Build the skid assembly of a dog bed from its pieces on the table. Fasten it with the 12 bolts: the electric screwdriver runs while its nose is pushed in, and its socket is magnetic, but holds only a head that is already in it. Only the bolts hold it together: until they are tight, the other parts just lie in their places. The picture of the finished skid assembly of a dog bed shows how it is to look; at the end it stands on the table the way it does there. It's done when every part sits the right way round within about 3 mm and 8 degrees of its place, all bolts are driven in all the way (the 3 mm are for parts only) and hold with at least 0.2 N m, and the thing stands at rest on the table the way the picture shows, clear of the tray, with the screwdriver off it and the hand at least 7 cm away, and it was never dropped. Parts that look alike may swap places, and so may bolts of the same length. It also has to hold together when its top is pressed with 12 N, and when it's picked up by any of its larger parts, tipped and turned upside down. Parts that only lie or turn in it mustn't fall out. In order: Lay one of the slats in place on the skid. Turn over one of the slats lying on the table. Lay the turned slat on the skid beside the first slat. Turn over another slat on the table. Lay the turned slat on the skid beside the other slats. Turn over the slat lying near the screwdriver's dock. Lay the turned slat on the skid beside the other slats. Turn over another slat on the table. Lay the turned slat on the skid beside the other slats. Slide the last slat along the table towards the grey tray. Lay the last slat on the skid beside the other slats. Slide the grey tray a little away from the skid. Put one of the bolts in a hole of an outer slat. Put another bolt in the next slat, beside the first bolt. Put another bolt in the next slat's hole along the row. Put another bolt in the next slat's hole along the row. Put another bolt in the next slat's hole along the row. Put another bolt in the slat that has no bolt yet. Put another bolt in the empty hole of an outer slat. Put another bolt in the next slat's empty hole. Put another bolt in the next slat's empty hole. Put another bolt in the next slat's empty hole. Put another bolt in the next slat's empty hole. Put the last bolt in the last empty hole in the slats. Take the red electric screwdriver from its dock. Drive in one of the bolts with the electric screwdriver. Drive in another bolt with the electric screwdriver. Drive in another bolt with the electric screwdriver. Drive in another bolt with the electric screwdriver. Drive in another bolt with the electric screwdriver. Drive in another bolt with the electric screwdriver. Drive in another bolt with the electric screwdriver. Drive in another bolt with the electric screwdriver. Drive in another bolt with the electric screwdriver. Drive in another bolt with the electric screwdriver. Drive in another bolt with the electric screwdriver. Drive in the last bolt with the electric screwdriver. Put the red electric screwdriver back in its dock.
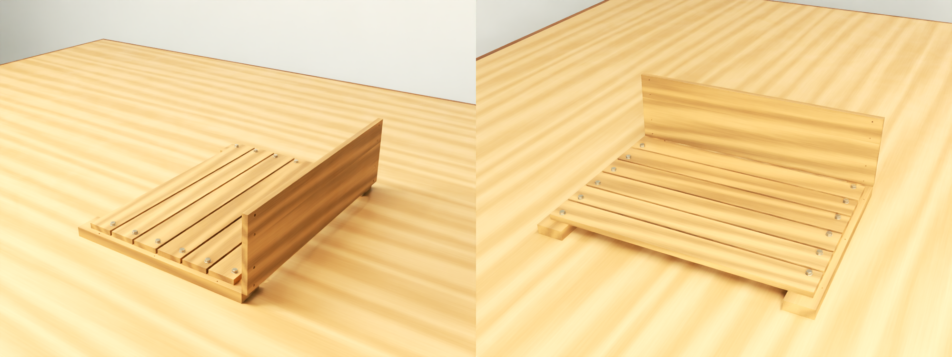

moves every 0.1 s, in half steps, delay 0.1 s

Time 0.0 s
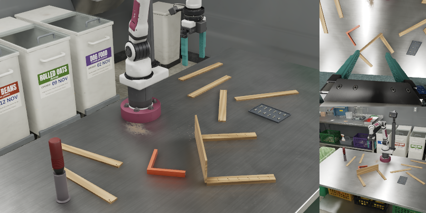C527 R525652627501600500567499574080

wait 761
R513510505502496501500
R527522513502492501500
R546536524502486504500
R563548536504480505466
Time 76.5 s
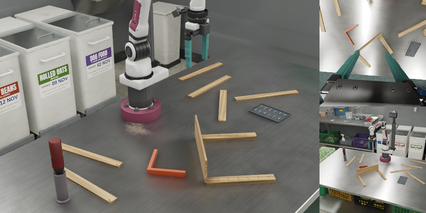C527 R529656629500600501564499577080

R570556547506476506500
R571558554506476506500
R567556561504476505500
R563556568504476505500
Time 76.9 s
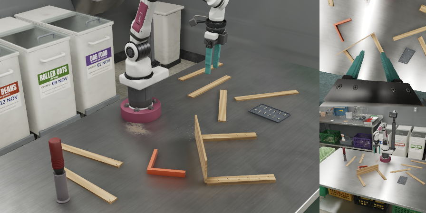C527 R543667640494600504551500586046

R559554575504476505500
R557548578502474504500
R555544582502474501500
R552542582502474501500
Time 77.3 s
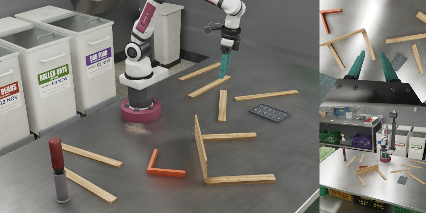C527 R555678655489599503534501594046

R552540587502474501500
R551542589502474501500
R551542589503476499500
R553542585502476497500
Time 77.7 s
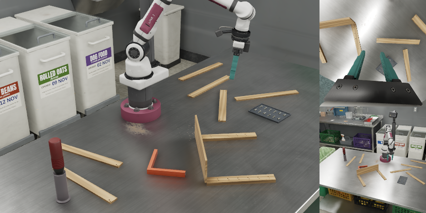C527 R566687674486599501516501599046

R554542583502478497500
R557546583500480496500
R561548578501482494500
R562550577500484491500
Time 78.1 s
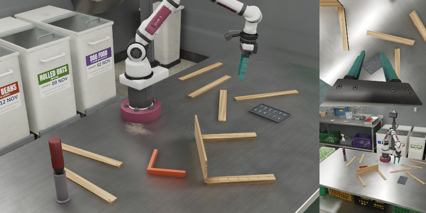C527 R577696691487599499500501600046

R563550575501486489500
R565550576502486488500
R565550576503488486500
R566550574503490486500
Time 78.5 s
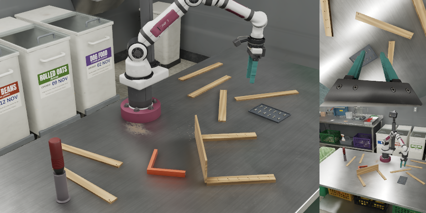C527 R590707707493600498490502599046

R566550574504492484500
R566552574504492481500
R565552576504492481500
R564554578506492481500
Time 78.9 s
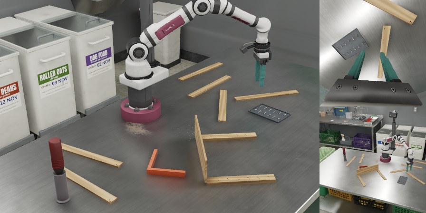C527 R603718722503600499484502599046

R555554570507494483500
R545554558506496485500
R530546536504498489500
R514540515
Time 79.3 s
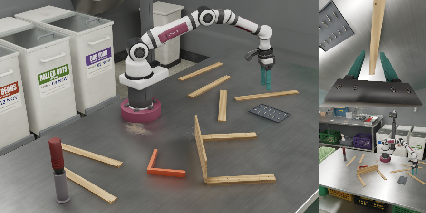C527 R613729736512599502480500598046

R505524503
hold
hold
hold
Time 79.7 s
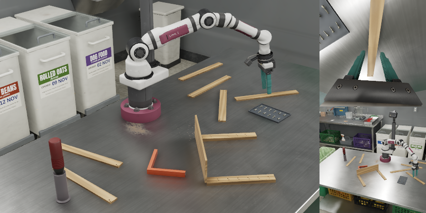C527 R614733737514599503480500598046

hold
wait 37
R500504500
R502512501
R504518500
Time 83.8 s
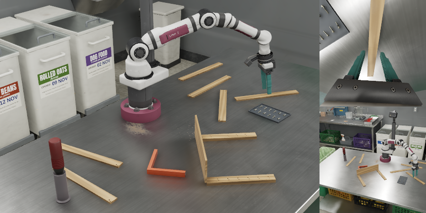C527 R614734737514599503480500598046

R506522501500498500500
R504522500
R502518501
R500510500500500500480
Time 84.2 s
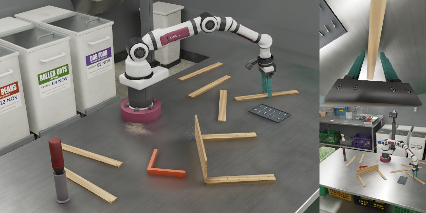C527 R615738737514599503479500598046

R500506500
R500502500
hold
hold
R500500500500500500495
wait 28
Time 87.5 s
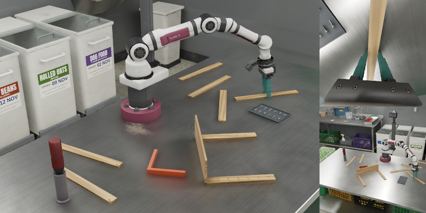C527 R615739737514599503479500598030

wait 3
R500496500
R500480500
R498464492500502500500
R485460462497514501500
R471470429496528502500
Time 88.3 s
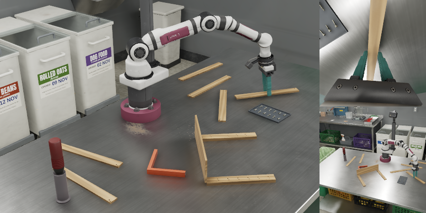C527 R615735736514599503480500598030

R457480409495534502500
R450488402495538502500
R444492399495540502500
R443494401494540503500
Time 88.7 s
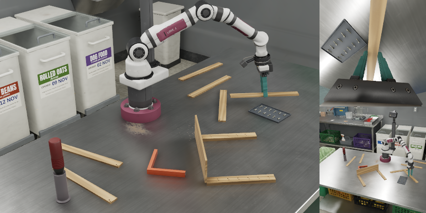C527 R607730719514599497502502600030

R442494400494538503500
R442496400495538504500
R442496400495540504500
R443496401494540503500
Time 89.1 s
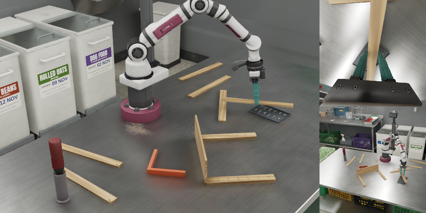C527 R596729698512599491529505595030

R443494401494540503500
R443492401495540504500
R442492400495538504500
R442494400495538504500
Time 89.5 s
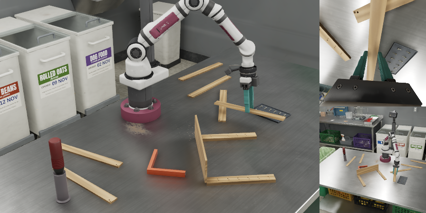C527 R584728677507599486555508583030

R443496401495540504500
R443496401494540506500
R443496401494540506500
R443494401495540504500
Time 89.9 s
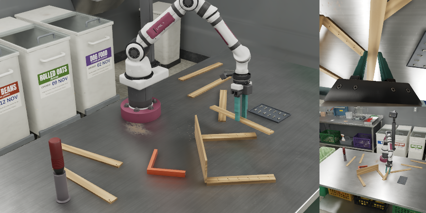C527 R572727656500599483575511565030

R444494404495540504500
R444492404495540504500
R444492404496538507500
R442494403496540507500
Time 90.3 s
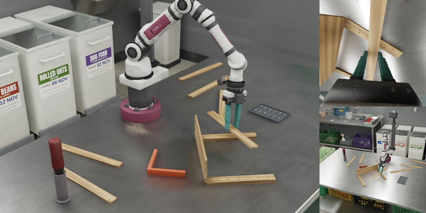C527 R560726636493598482590514541030

R440496404497540505500
R442498407497538505500
R444512425497530505500
R451528445496522502500
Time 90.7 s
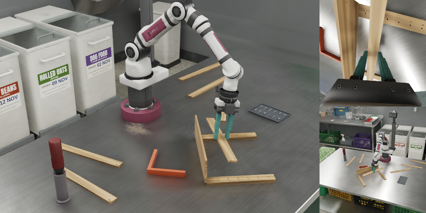C527 R548725616484598485597518514030

R465534469497512501500
R477532487
R490520497
hold
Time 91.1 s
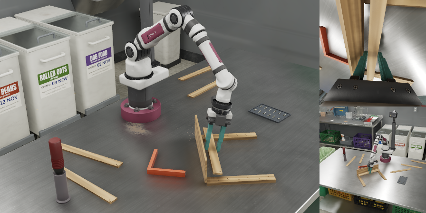C527 R540731609481597486598519504030

hold
R499500502
hold
hold
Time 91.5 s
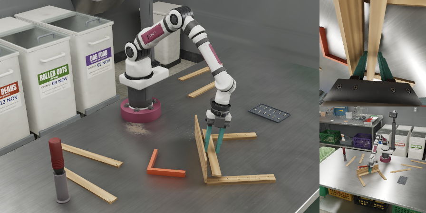C527 R539732609481597486598519504030

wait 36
R499502497
R496506495
R494508494
R495512497499498502500
R498512499
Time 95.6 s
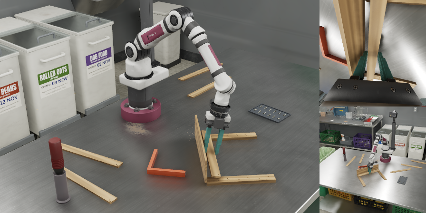C527 R539733608481597486598519504030

R500512500
R500508500501500498514
R500504500501500498505
hold
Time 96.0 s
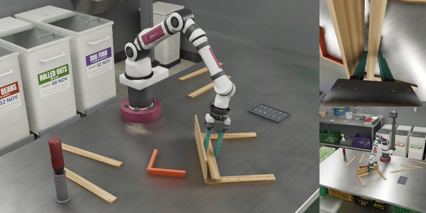C527 R538735608481597485598520505030

hold
hold
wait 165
R502492501
R510474503
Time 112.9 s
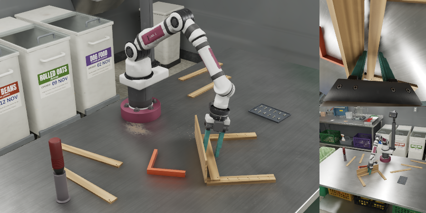C527 R538735608481597486598520505035

R518464522501502498507
R525468553503504495500
R532480582506508494500
R534490598507510492500
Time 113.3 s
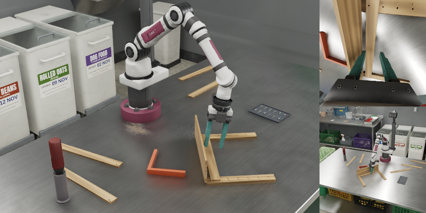C527 R543729615483598487598517503042

R535496605507510492500
R534498607507508492500
R532500606508506491500
R532500606508506491500
